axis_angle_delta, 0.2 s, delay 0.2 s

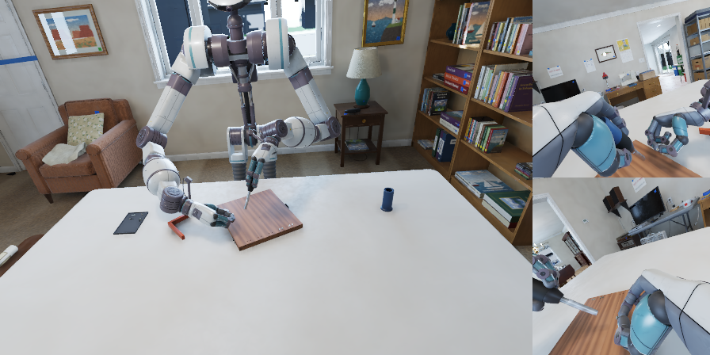R 606 -30 57, -40 77 -49, 89 46 -1, 0, tips 24 50 133, 28 65 136, 9 54 84. L 544 61 180, 37 -33 -87, -92 2 -40, 21, tips 22 -36 153, 35 -79 154, 9 -76 154. Base. Camera 1546 199 760, -87 -7 -49, -4 100 -9

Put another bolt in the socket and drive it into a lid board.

right position: -0.3 3.8 0.1; rotation: 0.78 0.28 0.55 4.6; thumb: 0.1 0.3 -0.1; index: 0.1 -0.3 -0.1; middle: 0.0 0.0 0.0
left position: 0.0 0.0 0.1; rotation: -0.82 -0.35 -0.46 0.1; gripper: 0.6; thumb: 0.6 -3.2 -1.2; index: -0.5 2.1 -0.8; middle: 0.0 0.9 -0.3
base: 0.0 0.0 0.0
